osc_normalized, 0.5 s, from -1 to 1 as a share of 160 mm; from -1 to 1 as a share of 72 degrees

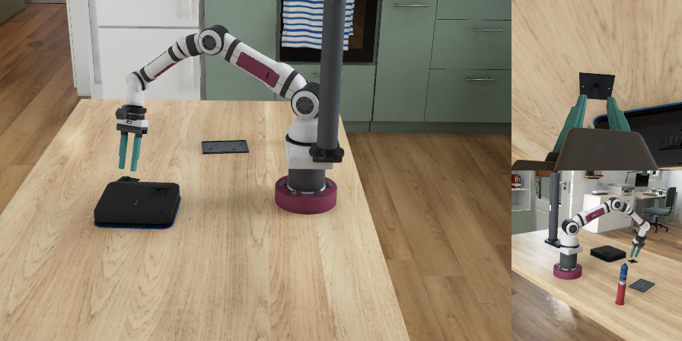R 507 -116 48, 13 29 -95, -92 39 0, 28. Camera 144 1802 893, 0 -91 -41, -100 0 1

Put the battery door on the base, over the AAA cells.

[0.013, 0.037, 0.017, -0.188, 0.085, 0.000, 0.29]
